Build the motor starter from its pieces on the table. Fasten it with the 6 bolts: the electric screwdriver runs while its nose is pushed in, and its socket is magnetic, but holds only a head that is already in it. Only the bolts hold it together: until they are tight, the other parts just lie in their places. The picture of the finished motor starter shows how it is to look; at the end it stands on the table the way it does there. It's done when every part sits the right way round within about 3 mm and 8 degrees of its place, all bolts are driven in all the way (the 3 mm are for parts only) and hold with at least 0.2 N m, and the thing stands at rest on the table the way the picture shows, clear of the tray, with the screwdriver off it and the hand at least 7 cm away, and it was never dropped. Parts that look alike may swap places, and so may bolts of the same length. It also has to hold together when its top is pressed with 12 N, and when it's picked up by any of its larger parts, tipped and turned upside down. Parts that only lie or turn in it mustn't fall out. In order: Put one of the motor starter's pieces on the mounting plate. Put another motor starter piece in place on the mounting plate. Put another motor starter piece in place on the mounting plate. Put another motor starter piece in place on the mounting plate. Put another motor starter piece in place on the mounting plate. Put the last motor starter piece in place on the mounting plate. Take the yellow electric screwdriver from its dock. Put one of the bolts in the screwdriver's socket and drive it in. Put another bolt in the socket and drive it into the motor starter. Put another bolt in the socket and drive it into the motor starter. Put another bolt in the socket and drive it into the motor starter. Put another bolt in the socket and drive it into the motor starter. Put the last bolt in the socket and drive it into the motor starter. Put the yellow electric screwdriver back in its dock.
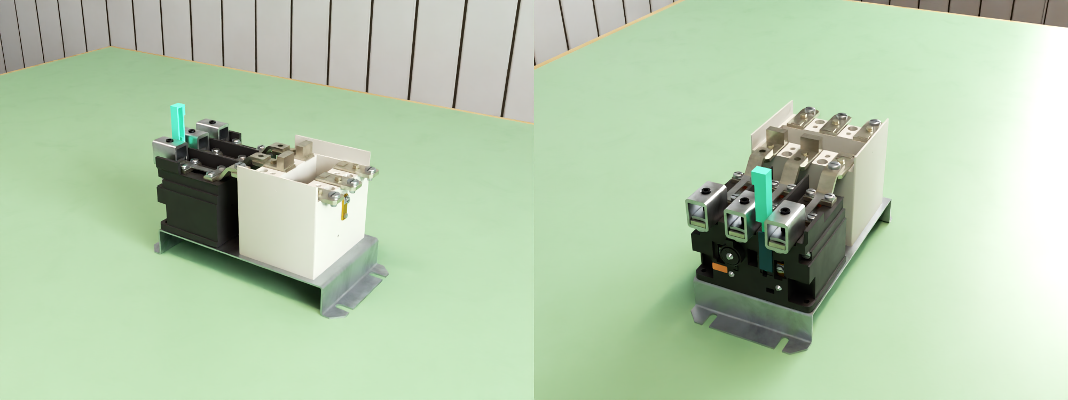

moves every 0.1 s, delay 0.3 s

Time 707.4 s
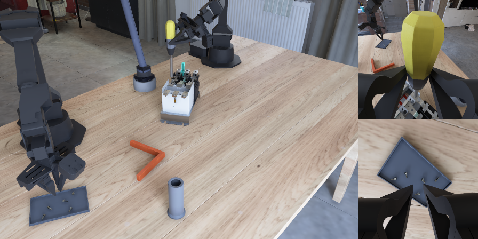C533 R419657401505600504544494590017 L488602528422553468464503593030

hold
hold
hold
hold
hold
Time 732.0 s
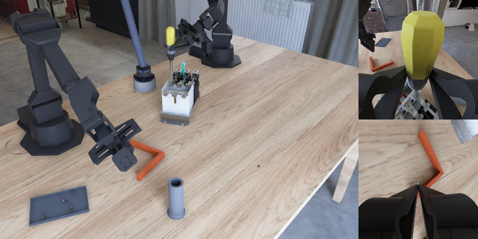C533 R467651435535583544576447538002 L488607528421553468465504593030

R543485532517508501500
R535486526514507501500
R530486523513506501500
R528487522512506500500
R528488521512505500500
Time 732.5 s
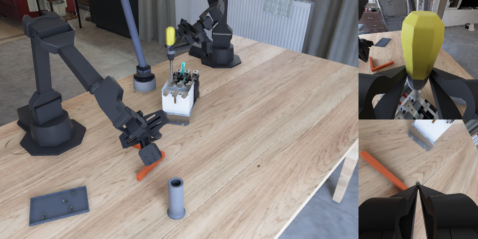C533 R488646452542567561581442507002 L488607528421553468465504593030

R529488521512505501500
R530488521512505501500
R530487522513506501500
R530486522512506501500
R530486522512506501500
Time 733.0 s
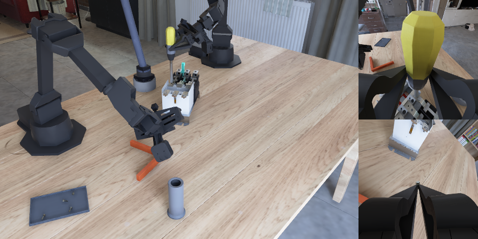C533 R498643461546558567583445491002 L488607528421553468465504593030

R530486520512506501500
R530487520512506502500
R530487520512506502500
R531486520512506502500
R531486521513506502500
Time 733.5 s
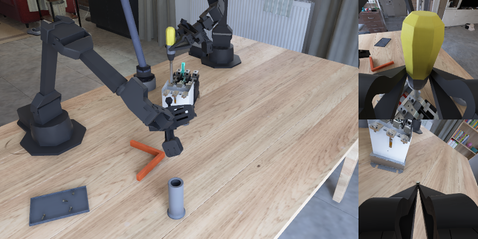C533 R506640468548549572584451477002 L488607528421553468465504593030

R531486521513506502500
R530486522513506502500
R530486522513506502500
R530485522513505503500
R529485521514505503500
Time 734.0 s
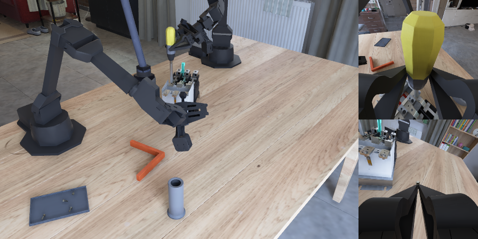C533 R517638476552539576584462462002 L488607528421553468465504593030

R528485521513505503500
R527485520513505502500
R527484519513505502500
R526482519513504503500
R524478519513504503500
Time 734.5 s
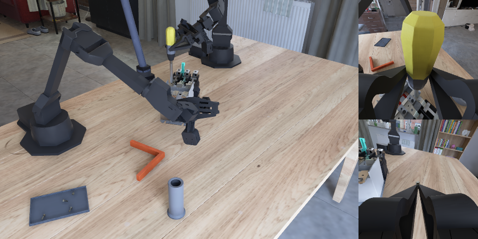C533 R526635484555529578583475450002 L488607528421553468465504593030

R518469516510503500500
R511460511505502495500
R506462506
hold
R502472501500501495500
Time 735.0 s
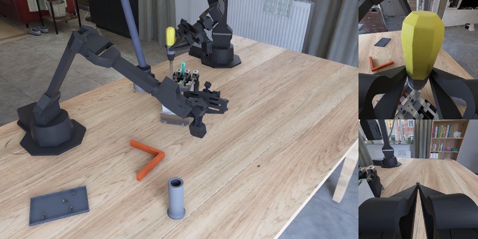C533 R535630492558519579581490443002 L488608528421553468465504593030

R501480499500501496500
R501482499500501497500
hold
hold
hold
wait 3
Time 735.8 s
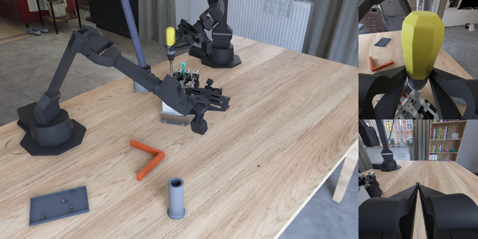C533 R536629492559518579581492442002 L488608528421553468465504593030

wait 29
L501491500
L503493500
L505495501
L506497502
L506499503
L506499503
L506500502
hold
L505500502
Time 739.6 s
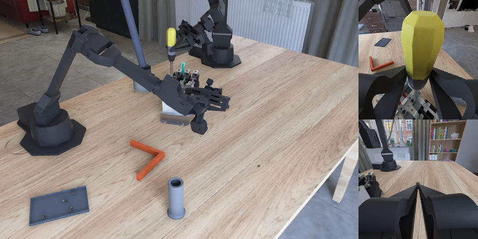C533 R536629492559518579581492442002 L489608528420551468464503593030

hold
L505500502
hold
L504501501
hold
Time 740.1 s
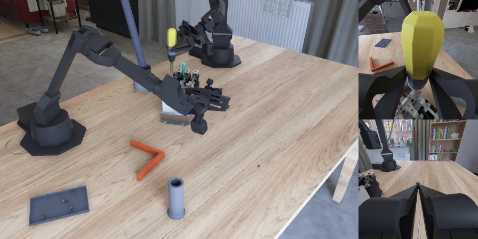C533 R536629492559518579581492442002 L489608528420550467464504593030

L505501501
hold
L505502501
hold
hold
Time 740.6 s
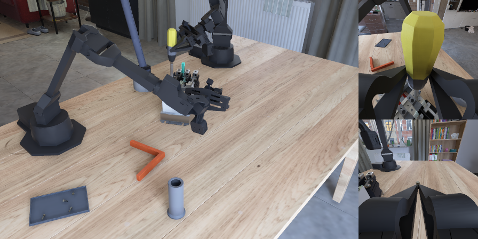C533 R536629492559518579581492442002 L489609528420550467464504593030

L505502501
hold
L505503501
hold
L505503501
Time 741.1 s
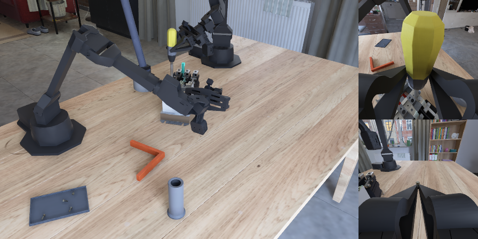C533 R536629492559518579581492442002 L489609528420550467464504593030

L506503501
L505504501
hold
hold
L506504501
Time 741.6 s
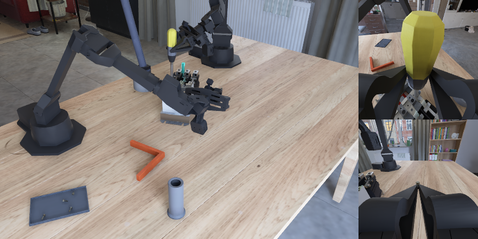C533 R536629492559518579581492442002 L489609528420550467464504593030

hold
hold
hold
L506504500
L505503501
